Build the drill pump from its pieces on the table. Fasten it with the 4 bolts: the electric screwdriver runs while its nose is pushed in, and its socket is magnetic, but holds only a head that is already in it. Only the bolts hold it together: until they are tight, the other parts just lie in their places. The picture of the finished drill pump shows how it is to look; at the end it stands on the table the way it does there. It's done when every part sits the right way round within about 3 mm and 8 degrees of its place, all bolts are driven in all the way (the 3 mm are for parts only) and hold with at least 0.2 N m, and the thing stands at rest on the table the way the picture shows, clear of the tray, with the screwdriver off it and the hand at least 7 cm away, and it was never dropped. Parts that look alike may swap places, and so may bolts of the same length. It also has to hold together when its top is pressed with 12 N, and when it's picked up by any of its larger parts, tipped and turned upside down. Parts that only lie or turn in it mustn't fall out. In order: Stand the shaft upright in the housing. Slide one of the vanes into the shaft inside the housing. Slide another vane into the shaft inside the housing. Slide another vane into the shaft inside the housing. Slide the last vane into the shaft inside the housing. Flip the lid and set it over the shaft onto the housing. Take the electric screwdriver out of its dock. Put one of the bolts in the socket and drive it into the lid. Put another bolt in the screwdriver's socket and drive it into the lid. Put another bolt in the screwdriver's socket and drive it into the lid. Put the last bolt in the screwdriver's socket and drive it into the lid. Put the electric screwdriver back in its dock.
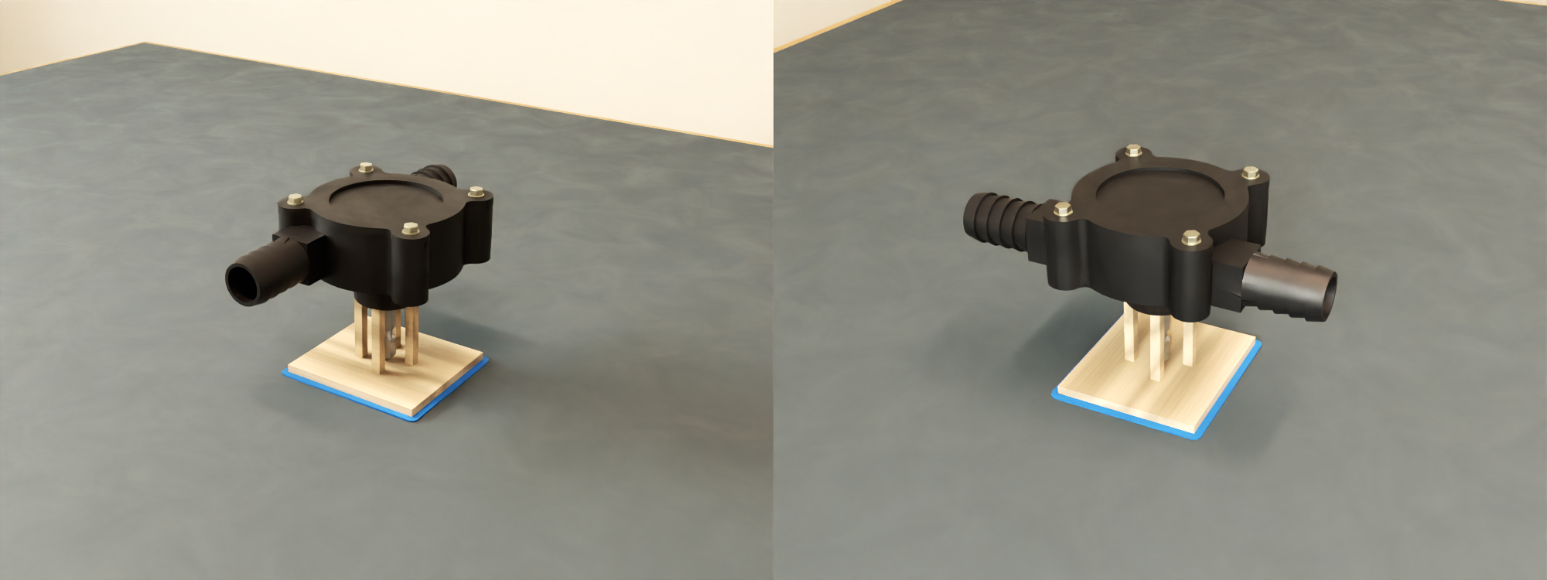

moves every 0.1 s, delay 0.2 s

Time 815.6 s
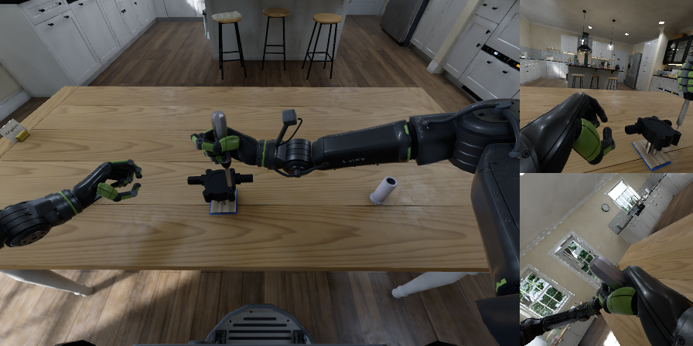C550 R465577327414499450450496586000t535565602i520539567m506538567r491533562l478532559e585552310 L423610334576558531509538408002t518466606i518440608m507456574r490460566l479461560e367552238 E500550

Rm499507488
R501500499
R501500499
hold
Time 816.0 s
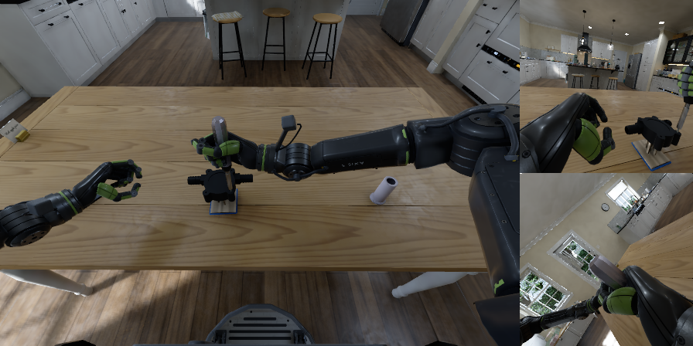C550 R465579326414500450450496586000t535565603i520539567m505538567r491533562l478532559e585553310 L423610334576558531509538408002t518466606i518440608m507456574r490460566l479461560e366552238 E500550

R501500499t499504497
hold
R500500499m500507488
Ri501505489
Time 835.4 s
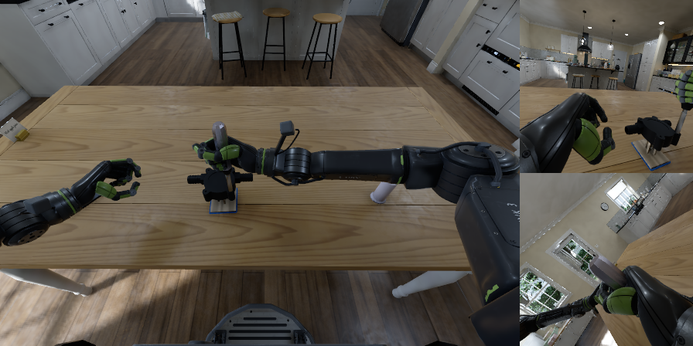C550 R465582327413500450450496586000t534565602i520539567m505538567r491533563l478532559e588568308 L422608335575558531509539408002t518466606i518440608m507456574r490460566l479461560e366552239 E500550

R501490500 L478518507507505511500
R501480499501500500500 L476520507508507512500
R500472498503501499500 L476518507507508513500
R498469496505504496500 L476516506506509513500
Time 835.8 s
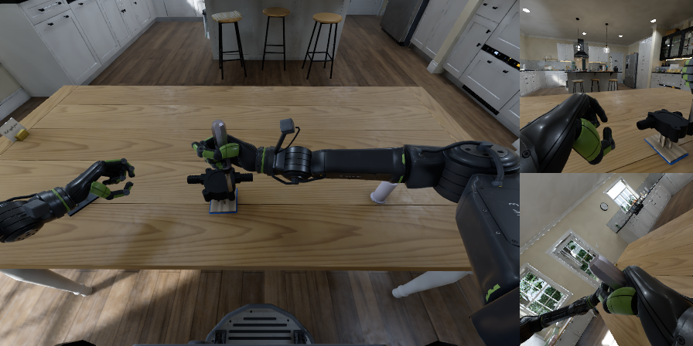C550 R465579327413500450450496587000t534565602i520539567m505538567r491533563l478532559e589566307 L414614338569565533498547412002t518466606i518440608m507456574r490460566l479461560e367557240 E500550

R494468494508507494500 L476516505505510513500
R490471492510509491500t499504497 L476515503504510514500
R486475492511509489500 L475512502503510514500
R485479493512508488500r499510491 L474510502502510514500
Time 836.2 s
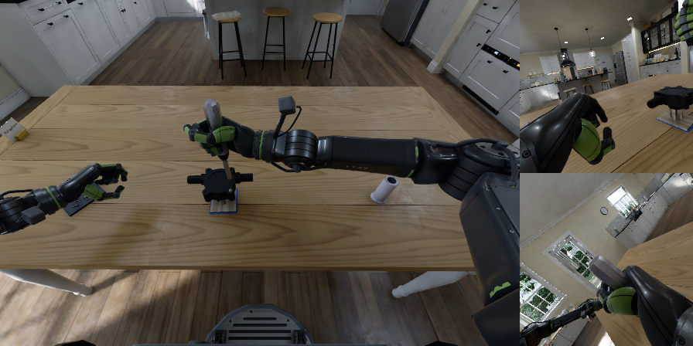C550 R462567326410509457456492590000t534565602i520539567m505538567r491533562l478532559e589572306 L402623341560574530476552418002t518466606i518440608m507456574r490460566l479461560e368564244 E500550

R484483492512506487500 L473509504501509515500
R482488490511504487500 L473508504500509515500
R481493489511501486500 L473506504499509515500
R480498488510497485500l500508491 L472506503498508515500
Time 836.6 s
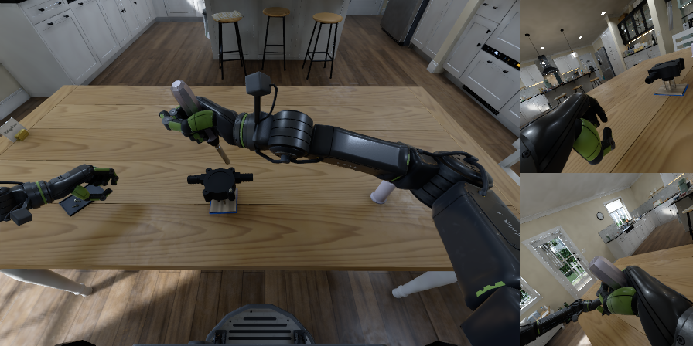C550 R455560323410532470464483592000t534565602i520539567m505538567r491533562l478532559e579571310 L390628342546585525454547425002t518466606i518440608m507456574r490460566l479461560e369568249 E500550

R480502488510494485500 L471505502497508516500
R482506488510492486500 L470504503496507516500
R484510488509490488500 L470503504494505516500
R486513488509488490500 L472503504493504516500
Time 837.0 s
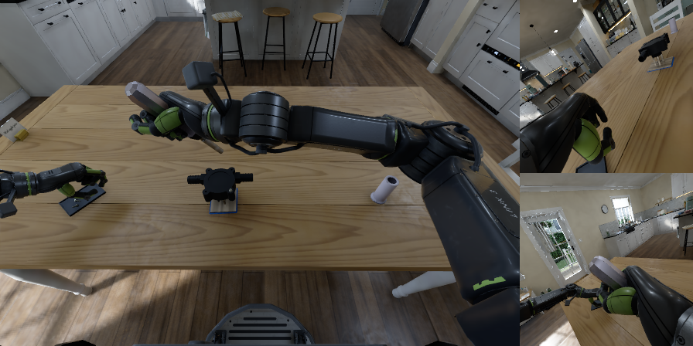C550 R447561319421554472455478586000t534565602i520539567m505538567r491533562l478532559e570557314 L376631343528594516436532430002t518466606i518440608m507456574r490460566l479461560e372570257 E500550

R488516488509486492500m501507488 L473504504492504515500
R491518487509486494500 L477505504492503513500
R493520487510486496500 L482505503493501511500
R496521487511486498500m500507488 L489504501495500509500
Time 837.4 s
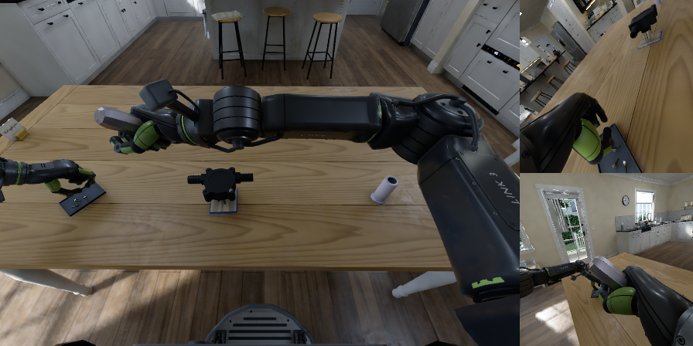C550 R441569314435568467436475573000t534565602i520539567m506538567r491533562l478532559e564550315 L363634345508600504427509432002t518466606i518440608m507456574r490460566l479461560e376571268 E500550

R497523486511485499500 L495503500496500507500
R498526485512486501500t500503497
R499529484512487503500r500511492 L501499499
R501531483513488504500
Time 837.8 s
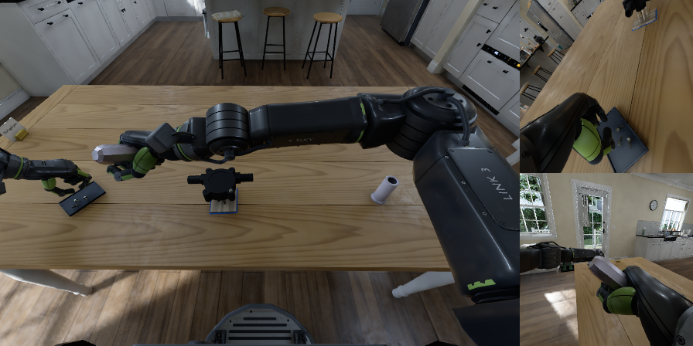C550 R438580308444575465422466552000t535565602i520539567m506539567r491533562l478532559e561550315 L358637346496600497426495432002t518466606i518440608m507456574r490460566l479461560e378570272 E500550

R502531482514489506500
R502533480514491507500r499511492
R501533480513492507500t499503499
R499531479512494507500
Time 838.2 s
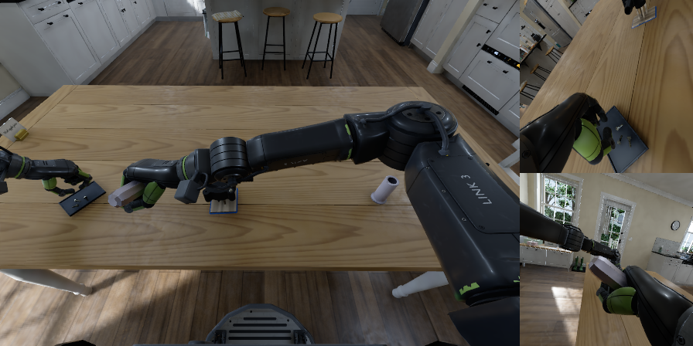C550 R438594301444577470418452530000t535566601i520539567m506539567r491533562l478532559e561562315 L357637346496600497426495432002t518466606i518440608m507456574r490460566l479461560e378570272 E500550

R496527480511495507500
R495520482508497506500
R495513486505499503500
R497506492503499501500r498511492
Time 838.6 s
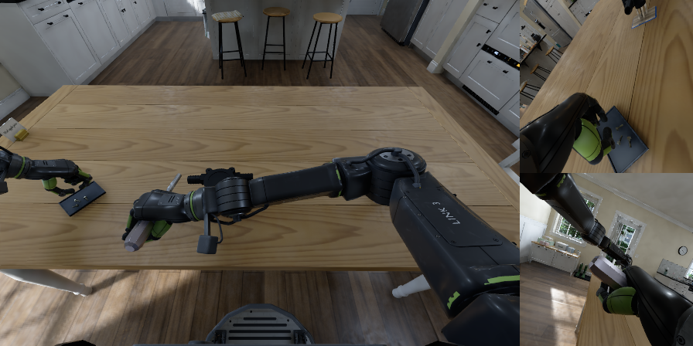C550 R437607293438575477422439514000t535565602i520539567m506539567r491533562l478532559e561581310 L357637346496600497426495432002t518466606i518440608m507456574r490460566l479461560e378570272 E500550

hold
hold
Rm499507488
hold
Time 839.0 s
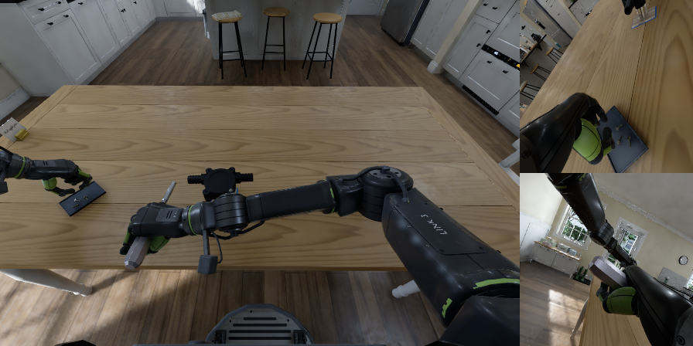C550 R435610291436574479423437511000t535565602i520539567m506539567r490533562l478532559e560584309 L357637346496600497426495432002t518466606i518440608m507456574r490460566l479461560e378570272 E500550

hold
hold
Rm500507488
hold
hold
hold
hold
hold
Rr499511492
Rt498503498
hold
hold
hold
Rm501507488
hold
hold
Rt499503498
Rm500507488
hold
hold
hold
hold
hold
hold
hold
hold
hold
Rm499507488
hold
hold
Rm500507488
hold
Rt500503498
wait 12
Rt499504498
Rm501507488
hold
hold
hold
Rm500507488l500509492
hold
Rr500511492 L502502498500501500500
L504509496500503500500
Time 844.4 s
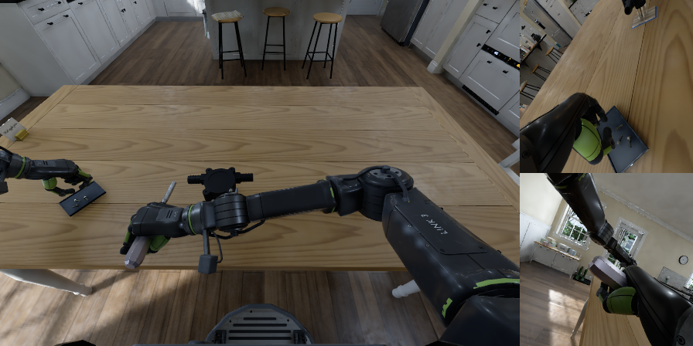C550 R435610291436574479423437511000t535565602i520540567m506539567r491534562l478532559e560584309 L357637346496600497426495432002t518466606i518440608m507456574r490460566l479461560e378570272 E500550

Rt498503497 L505514494500504500500
Rl500508491 L505516494500503500500
Rr499510492 L504515496500502501500
L503511498
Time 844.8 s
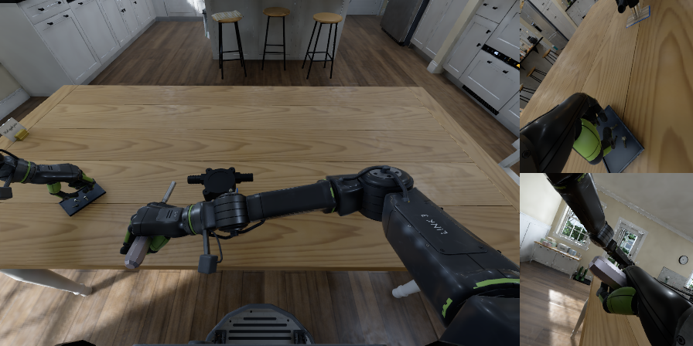C550 R435610291436574479423437511000t534566601i520540567m506539567r491534562l478532560e560584309 L359643344496600497423495436002t518466606i518440608m507456574r490460566l479461560e380573273 E500550

L502506498500501500500
Rm499507488r498510492 L502502498
Rt499503499
hold
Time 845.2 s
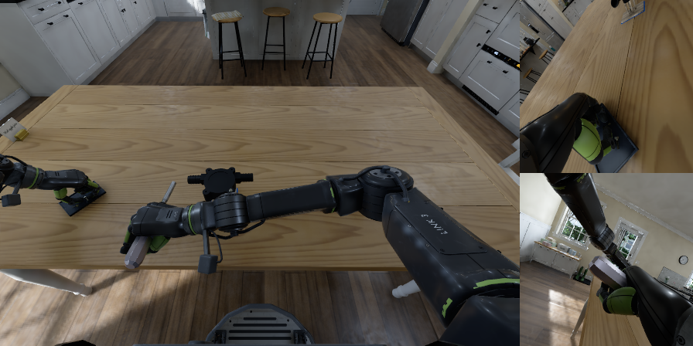C550 R435610291436574479423437511000t534566601i520539567m506539567r491533562l478532559e560584309 L359647344496600497423495437002t518466606i518440608m507456574r490460566l479461560e381575275 E500550

hold
hold
Rm500507488
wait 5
Rl500508491
Rt499504497
Rr500511492 L501499499
Rm501507488 L501500499
L501501499
L501502498
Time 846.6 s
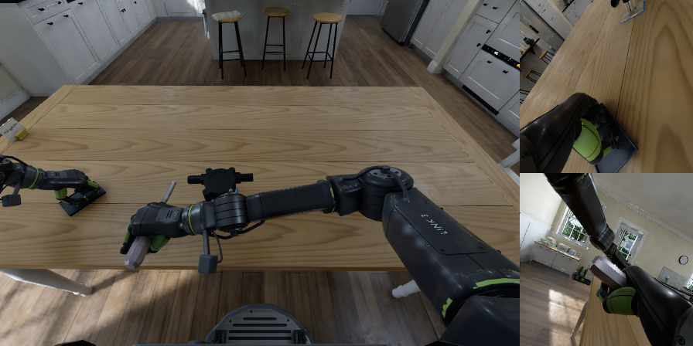C550 R435610291436574479423437511000t534565602i520539567m505539567r491534562l478532559e560584309 L359647344496600497423495437002t518466606i518440608m507456574r490460566l479461560e382575276 E500550

L501503498
Lt500500501
Rm500507488r498510492 L501502497t500499500i500501500
Lt500495498i500504499m500500498r500500498l500500498
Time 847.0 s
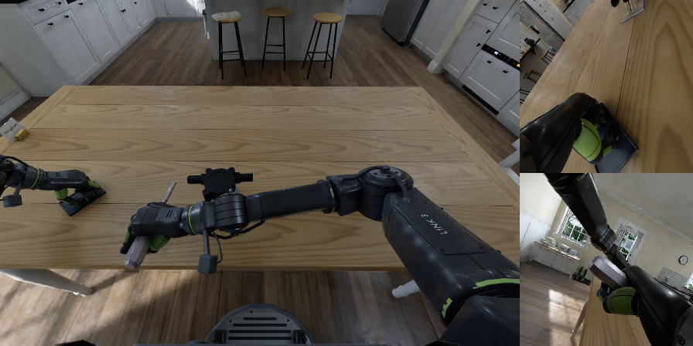C550 R435610291436574479423437511000t534565602i520540567m506539567r491534562l478532559e559584309 L358648344496600497423495437001t518466606i519442607m507456574r490460566l479461560e382576278 E500550

Lt501491496i501508497m500500497r500500497l500500497
Rl501508490 Lt501490495i502509496m500500497l501500497
L501501497t502490495i502509496m500500497r500500497l501500497
Lt502484490i503514491m500500497r500500497
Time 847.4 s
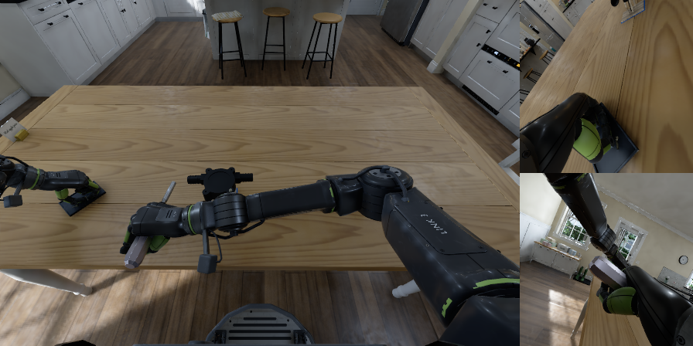C550 R435610291436574479423437511000t534565602i520539567m506539567r490533562l478532559e559584309 L359648344496600497423495437000t518460604i519446605m507456572r490460564l479461558e382576277 E500550

L501502497m500500497l500500498
Lt502483489i501516490m500500497r500500497l500500498
Rm499507488l500508491 L501502498m500500497l500500498
Rt500503498 Lm500500497r500499497l500499498
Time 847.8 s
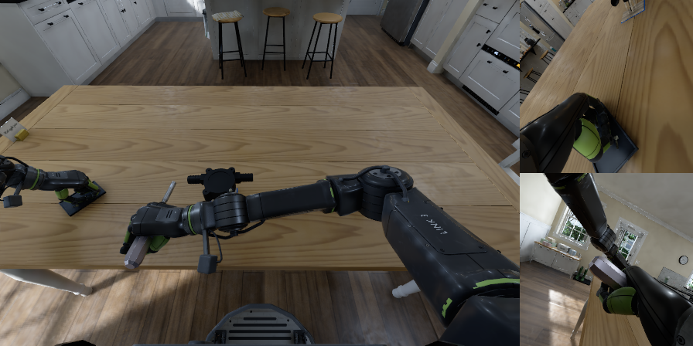C550 R435610291436574479423437511000t534565602i520539567m506539567r490533562l478532559e559584309 L359648344496600497423495437000t518460604i520446605m507456568r490460561l479461555e382576277 E500550

Lt503483489m500500497l500499498
hold
Lm500499498r499499498l500499499
Rr500511492
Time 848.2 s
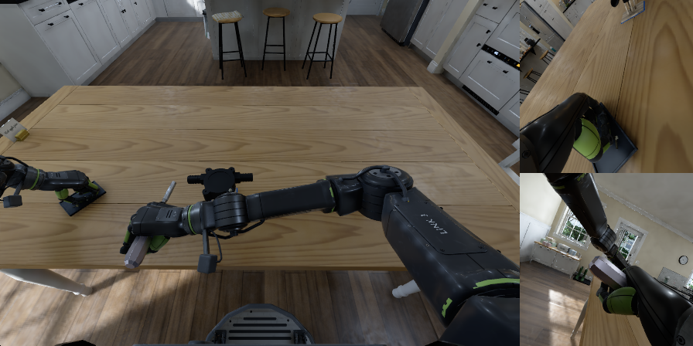C550 R435610291436574479423437511000t535565602i520539567m505539567r490533562l478532559e559584309 L358648344496600497423495437000t518460604i519446606m507456564r491459558l479460552e382576278 E500550

L501500499r499499499
Rm500507488 L501497499r500498499l500499499
L501494498
L502491497i504516488
L502492497
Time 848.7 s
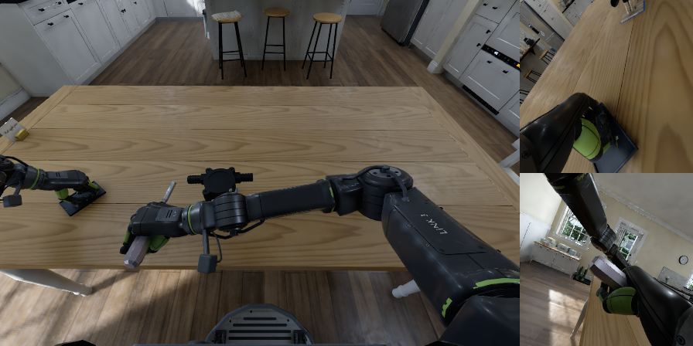C550 R435610291436574479423437511000t535565602i520539567m505539567r491533562l478532559e559584309 L359647344496600497422495437000t518460605i519446607m507455563r490457556l478458551e382575276 E500550

Rr499510492 L502495498
Rt499503498
L502498499
Rr498511492
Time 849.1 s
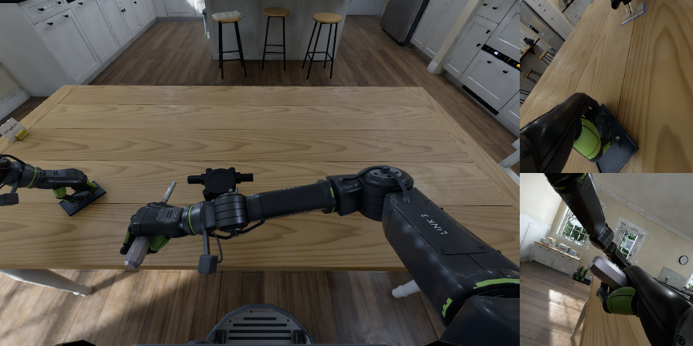C550 R435610291436574479423437511000t535565602i520539567m505539567r491533562l478532559e560584309 L359645344496600497423495437000t518460605i519446607m507455563r490457556l478458551e380574274 E500550

Rm501507488
Rt499503499l501509492
hold
hold
hold
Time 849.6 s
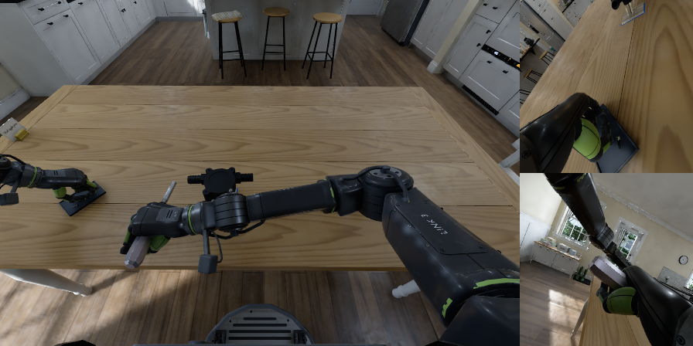C550 R435610291436574479423437511000t535565602i520540567m506539567r490533562l478532559e560584309 L359645344496600497423495437000t518460605i519446607m507455563r490457556l478458551e380574274 E500550

Rl500508491
Rm500507488
hold
Rt498504497
hold
hold
Rl500508491
Rm499507488
Lt503483489
Rr499511492
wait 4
Rt499503498i501504489m500507488 Li504517487
hold
hold
hold
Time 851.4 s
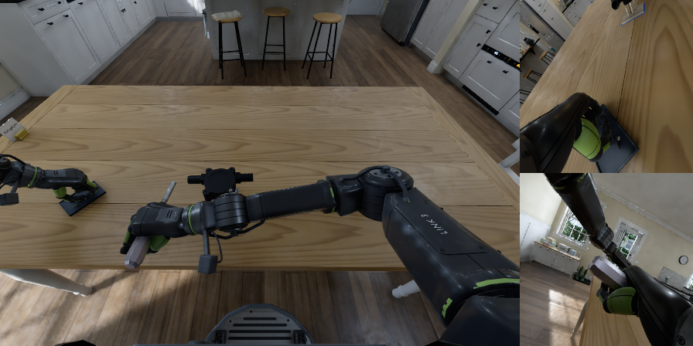C550 R435610291436574479423437511000t534565602i520539567m505539567r491533562l478532559e560584309 L359645344496600497423495437000t518459605i519446607m507455563r490457556l478458550e380574274 E500550

hold
hold
hold
Rm501507488
Rr500511492
Rt499504497l500508491
hold
hold
Ri500505490
Rr498510492
Rm500507488
hold
Rt500503498
hold
Rm499507488
hold
hold
Rt499503498i501505490
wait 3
Rm500507488
L502495499i504517486
L502488499501502500500t504484489
L504483501502506501500
L507483504504511501500
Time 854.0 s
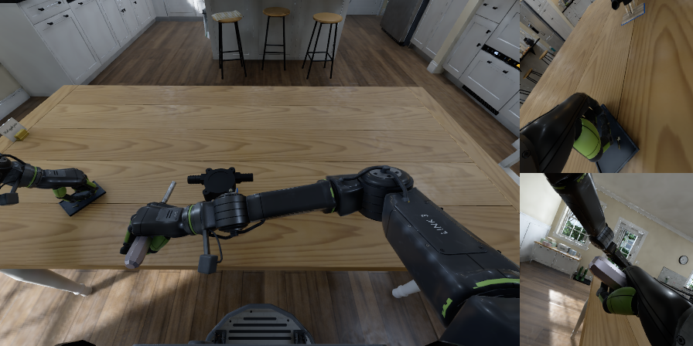C550 R435610291436574479423437511000t535565601i520539567m505539567r490533562l478532559e560584309 L359644344496600497422495437000t518459605i519446607m507455563r490457556l478458551e380573273 E500550

L510485506505514501500t503483490
Rm501507489r500511492 L513487508505516501500
L515488510506517501500
L516490510507517501500
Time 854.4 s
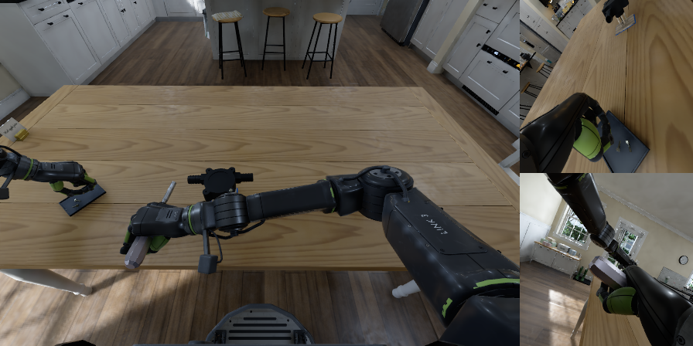C550 R435610291436574479423437511000t535565601i520539567m505539567r490533562l478532559e560584309 L362638347494600504413497451000t519460605i519446607m507455563r490457556l478458550e381571276 E500550

L516490510507517501500
Rt499503499m500507488 L516491509507517501500
L517491508507517501500
Rr498510492 L516492507507516501500
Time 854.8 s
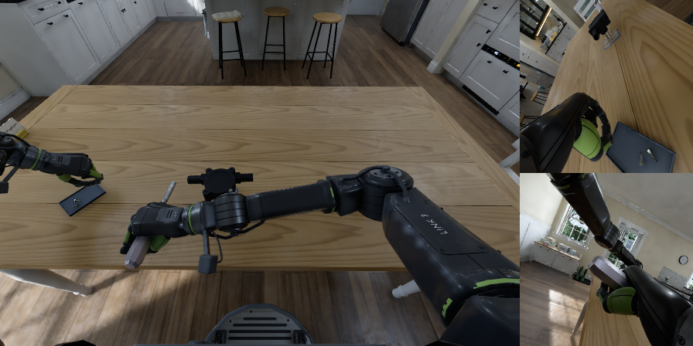C550 R435610291436574479423437511000t535565602i520540567m506539567r491534562l478532559e560584309 L368634352495599515403499475000t518459605i519446607m507455563r490457556l478458550e384571281 E500550

L516492507508516501500
L516493506508516501500
L517493505508517501500
L517493505508516502500
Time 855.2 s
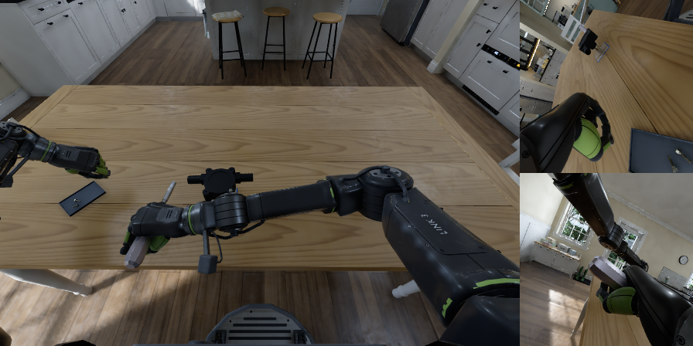C550 R435610291436574479423437511000t535565603i520539567m506539567r490533562l478532559e560584309 L374631357499596527400499500000t518459605i519446607m507455563r490457556l478458550e386570284 E500550

Rt499504497 L517493505509516502500
Rm499507488 L516493504509516501500
L516493504509516501500
L516492503509516501500
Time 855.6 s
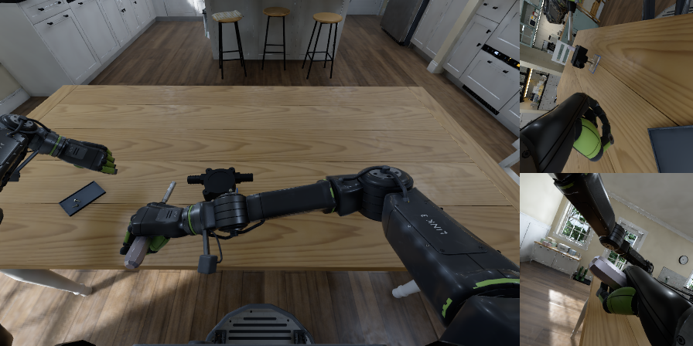C550 R435610291436574479423437511000t535565602i520539567m506539567r490533562l478532559e559584309 L381629360505592539403495525000t518459605i519446607m507455563r490457556l478458550e386570285 E500550

Rl501508490 L516492502509516501500
L515493502509515502500
L515493502509515502500t502484490
Rm500507488 L516493501510516501500
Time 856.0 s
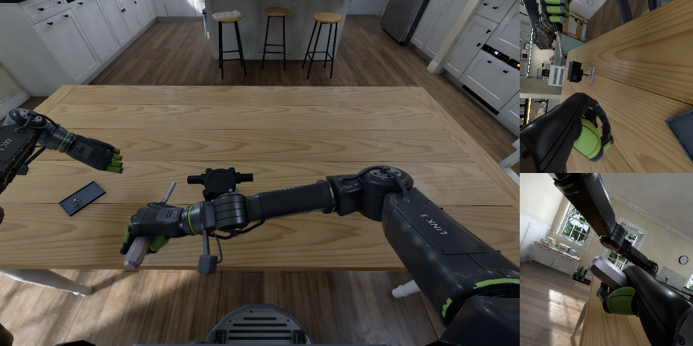C550 R435610291436574479423437511000t535565602i520539567m505539567r490533562l478532559e559584309 L388626362514586549412488546000t518459605i519446607m507455563r490457556l478458550e386570284 E500550

L516493500510516501500
Rl500508491 L514494500509515501500
L514494499509515502500
L515494499510516502500
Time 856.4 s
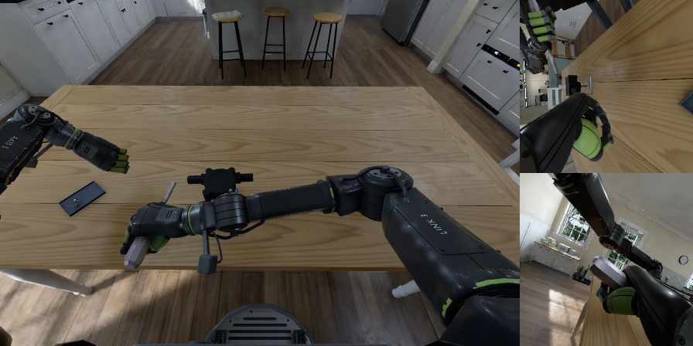C550 R435610291436574479423437511000t535565602i520539567m505539567r490533562l478532559e559584309 L395624364524579556425478563000t518459605i519446607m507455563r490457556l478458550e385570284 E500550

Rr500511492 L515494498510516501500
L515493497510515501500
Rt498503498 L516493496510515502500
Rm501507488 L515494497510516502500
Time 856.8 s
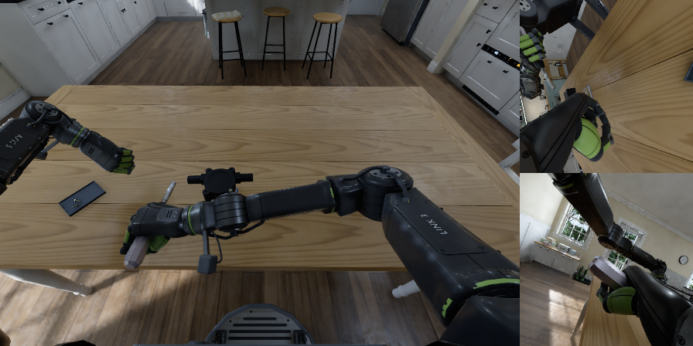C550 R435610291436574479423437511000t535565602i520539567m505539567r491533562l478532559e559584309 L401621364537571560442466575000t518459605i519446607m507455563r490457556l478458550e384570282 E500550

L515495497509516501500
L516495497509515501500
Rr498511492 L517495497510515502500
L516494495510516502500i504517485
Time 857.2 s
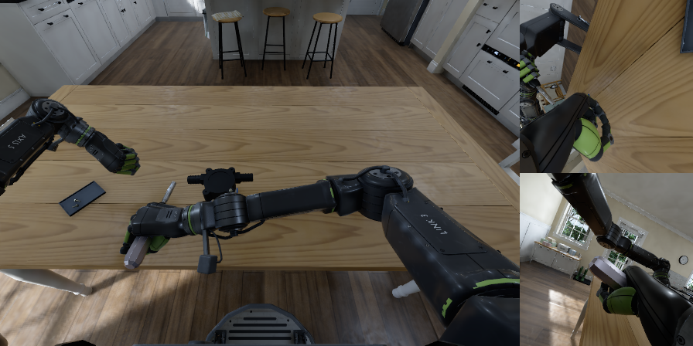C550 R435610291436574479423437511000t534565602i520539567m506539567r491533562l478532559e559584309 L408619363549563560462454580000t518459605i519446607m507455563r490457556l478458550e383571281 E500550

L516494494509516502500
Rm500506488 L516494494509515502500
Rt499504497 L517495494510515501500
L518495494510516501500
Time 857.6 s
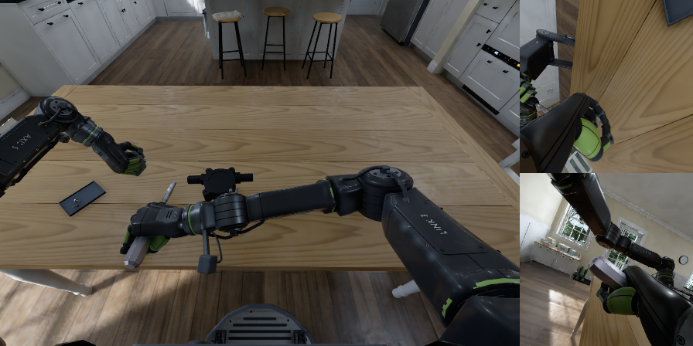C550 R435610291436574479423437511000t534565602i520539567m506539567r491533562l478532559e559584309 L415617361561557556482441579000t518459605i519446607m507455563r490457556l478458550e383571280 E500550

L518496493509516502500
L518496493509516502500
Rm499507488 L519496492509516501500
Rt499503498 L519496492509516501500
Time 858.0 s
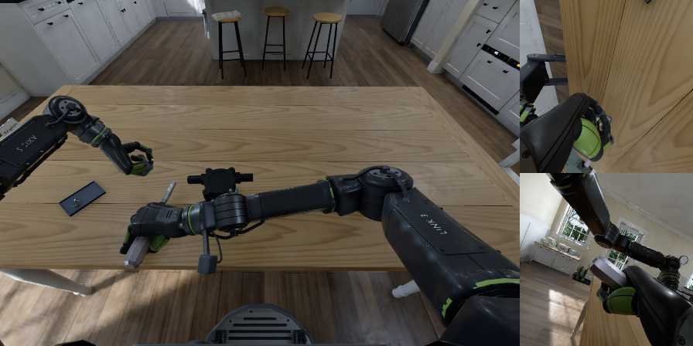C550 R435610291436574479423437511000t534566602i520539567m506539567r491533562l478532559e559584309 L423615358572551547502430572000t518459605i519446607m507455563r490457556l478458550e382571279 E500550

Rl501509492 L519496491509516501500
L519495490508516501500
L519495489508516502500
L520495487509516501500
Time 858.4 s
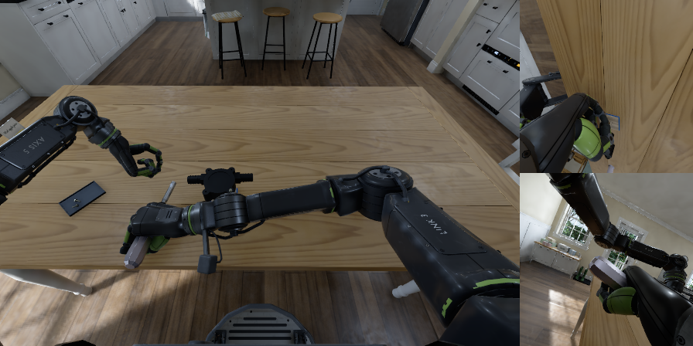C550 R435610291436574479423437511000t534565602i520540567m505539567r490533562l478532559e559584309 L431614355581546535519421559000t518459605i519446607m507455563r490457556l478458550e382571278 E500550

Rm500506487l500508491 L520496486508516501500
L521495486508517501500
L521495485508516500500
L518496483507515500500
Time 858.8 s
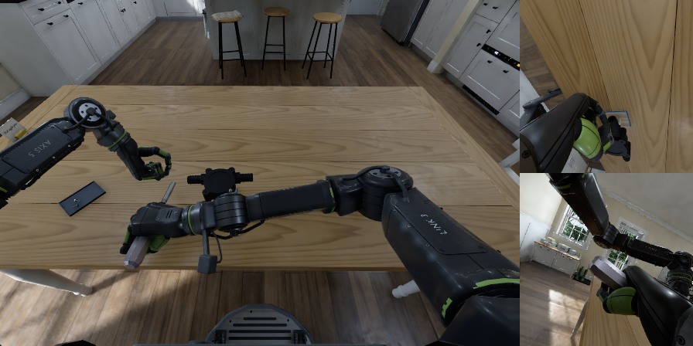C550 R435610291436574479423437511000t534565602i520540567m505539567r490533562l478532559e559584309 L440613349587545520534416542000t518459605i519446607m507455563r490457556l478458550e382572278 E500550

L513496482505513500500
L507495483503509500500e495495494
Rl500508491 L503494484502504500500
L501494484
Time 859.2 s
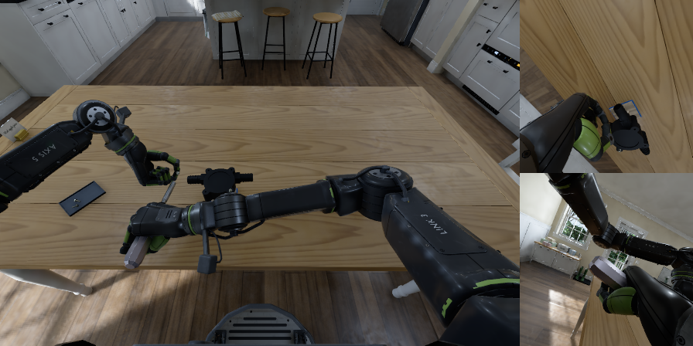C550 R435610291436574479423437511000t534565602i520540567m505539567r490533562l478532559e559584309 L447611342590544506541413526000t518459605i519446607m507455563r490457556l478458550e380571276 E500550

Rt500503498r499511492 L501495487
Rm501507487 L501497493
hold
L501498499
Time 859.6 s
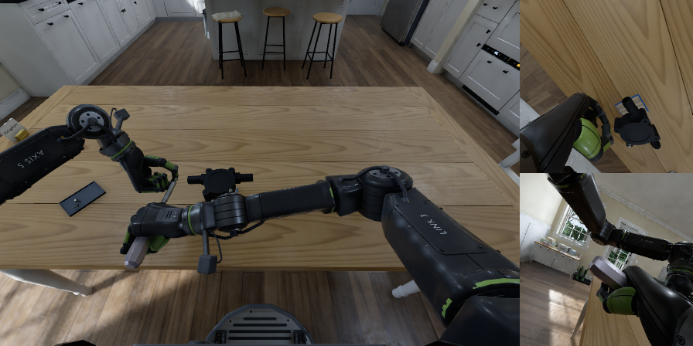C550 R435610291436574479423437511000t535565602i520540567m505539567r491533562l478532559e559584309 L447610336590544505541412524000t518459605i519446607m507455563r490457556l478458550e378570273 E500550

L501498499
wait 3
Rm500506488
hold
hold
Rt499503499
hold
hold
Rm499507488
hold
hold
Lt501485491
